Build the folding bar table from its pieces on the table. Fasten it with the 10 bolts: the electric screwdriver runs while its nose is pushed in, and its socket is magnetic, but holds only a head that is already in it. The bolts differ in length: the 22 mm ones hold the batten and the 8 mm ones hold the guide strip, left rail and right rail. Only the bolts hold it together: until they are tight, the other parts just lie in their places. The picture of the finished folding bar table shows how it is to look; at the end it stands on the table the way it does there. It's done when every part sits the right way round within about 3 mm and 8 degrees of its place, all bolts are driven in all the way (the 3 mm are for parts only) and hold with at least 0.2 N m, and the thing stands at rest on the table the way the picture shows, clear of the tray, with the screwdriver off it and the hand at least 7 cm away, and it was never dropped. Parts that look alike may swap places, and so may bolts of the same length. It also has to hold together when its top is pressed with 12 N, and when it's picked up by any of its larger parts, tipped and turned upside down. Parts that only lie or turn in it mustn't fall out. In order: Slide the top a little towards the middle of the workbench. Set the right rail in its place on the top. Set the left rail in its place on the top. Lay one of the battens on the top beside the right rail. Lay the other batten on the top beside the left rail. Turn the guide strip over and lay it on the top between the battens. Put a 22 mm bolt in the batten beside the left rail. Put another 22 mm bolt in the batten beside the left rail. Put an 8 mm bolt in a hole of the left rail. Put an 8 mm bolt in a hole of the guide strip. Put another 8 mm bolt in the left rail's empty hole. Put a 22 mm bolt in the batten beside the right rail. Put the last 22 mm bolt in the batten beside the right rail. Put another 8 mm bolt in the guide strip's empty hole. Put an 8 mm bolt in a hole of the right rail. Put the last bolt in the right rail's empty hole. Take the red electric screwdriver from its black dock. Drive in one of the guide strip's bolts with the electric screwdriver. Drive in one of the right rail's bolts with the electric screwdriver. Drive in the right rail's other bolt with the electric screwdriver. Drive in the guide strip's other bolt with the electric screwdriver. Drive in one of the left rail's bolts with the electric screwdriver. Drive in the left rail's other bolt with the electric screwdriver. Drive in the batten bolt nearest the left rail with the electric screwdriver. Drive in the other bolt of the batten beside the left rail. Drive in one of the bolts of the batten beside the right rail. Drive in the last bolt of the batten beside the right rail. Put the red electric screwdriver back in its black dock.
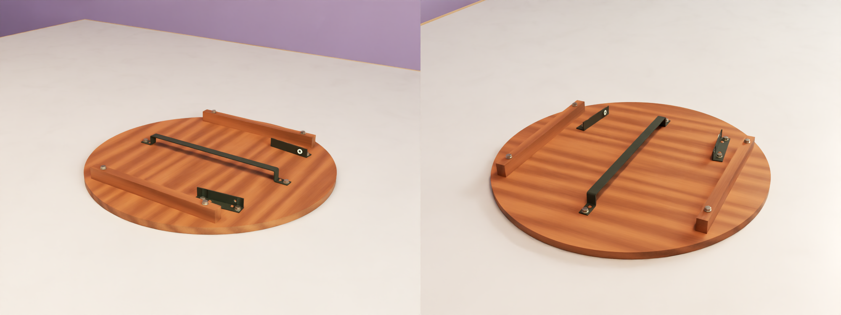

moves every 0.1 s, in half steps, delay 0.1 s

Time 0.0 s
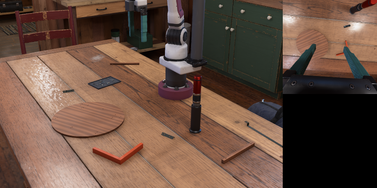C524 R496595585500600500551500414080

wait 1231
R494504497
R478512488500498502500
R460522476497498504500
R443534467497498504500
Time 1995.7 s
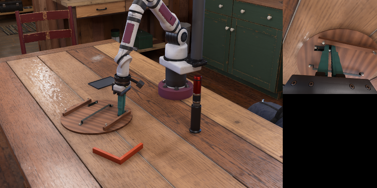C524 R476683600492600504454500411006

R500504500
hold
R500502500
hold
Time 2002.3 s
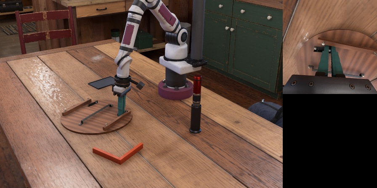C524 R476685600492600504454500411006

hold
hold
hold
hold
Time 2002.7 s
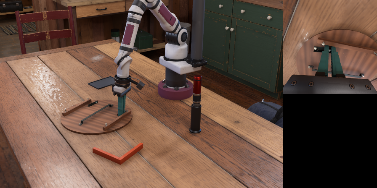C524 R476685600492600504454500411006

hold
hold
hold
hold
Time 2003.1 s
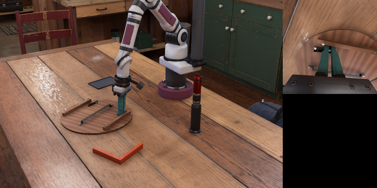C524 R476685600492600504454500411006

hold
hold
hold
hold
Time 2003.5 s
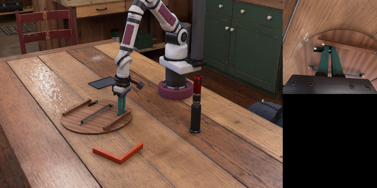C524 R476685600492600504454500411006

R500502500498500500509
hold
R500500500500500500500
hold
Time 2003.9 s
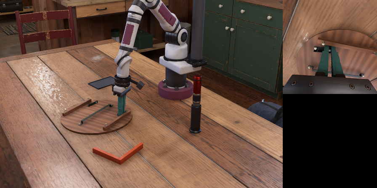C524 R476685600492600504454500411006

R500500500500500500514
R500500500500500500505
R500500500500500500497
hold
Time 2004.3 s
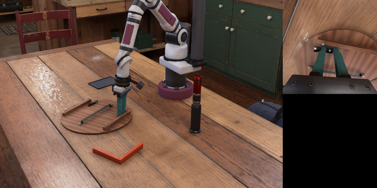C524 R476685600492600504454500411020

hold
R500500500500500500509
hold
hold
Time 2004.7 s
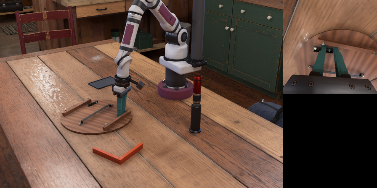C524 R476685600492600504454500411020

R500500500500500500497
R500500500500500500496
R500500500500500500509
R498500500500500500497
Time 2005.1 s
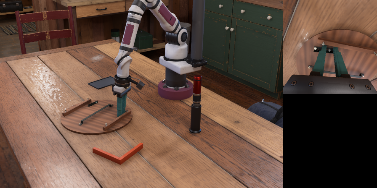C524 R476685600492600504454500411018

hold
R500500500
R500500500500500500497
hold
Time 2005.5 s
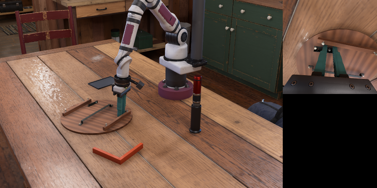C524 R476684600493600504454500411015

hold
hold
hold
hold
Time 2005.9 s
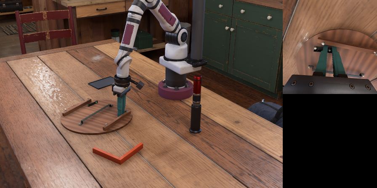C524 R476684600493600504454500411012

hold
hold
hold
hold
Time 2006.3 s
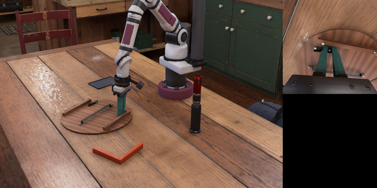C524 R476684600493600504454500411012

hold
hold
hold
hold
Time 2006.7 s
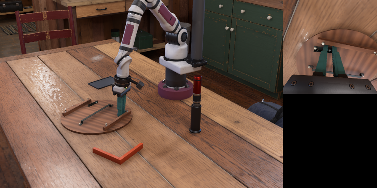C524 R476684600493600504454500411012

hold
hold
hold
hold
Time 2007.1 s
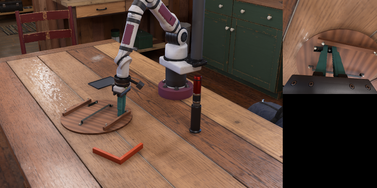C524 R476684600493600504454500411012

hold
hold
hold
hold
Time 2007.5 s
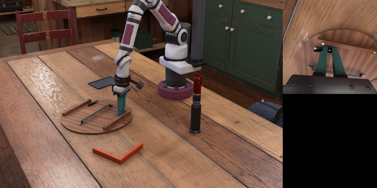C524 R476684600493600504454500411012

hold
hold
hold
hold
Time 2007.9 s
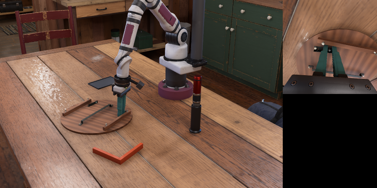C524 R476684600493600504454500411012

hold
hold
hold
hold
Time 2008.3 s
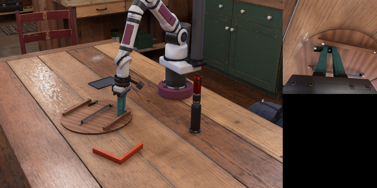C524 R476684600493600504454500411012

hold
hold
hold
hold
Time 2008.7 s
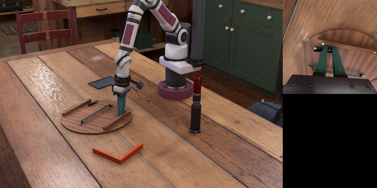C524 R476684600493600504454500411012

hold
hold
hold
hold
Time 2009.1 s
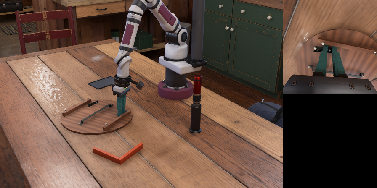C524 R476684600493600504454500411012

hold
hold
hold
hold
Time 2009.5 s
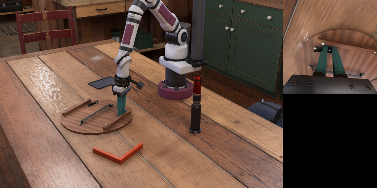C524 R476684600493600504454500411012

hold
hold
hold
hold
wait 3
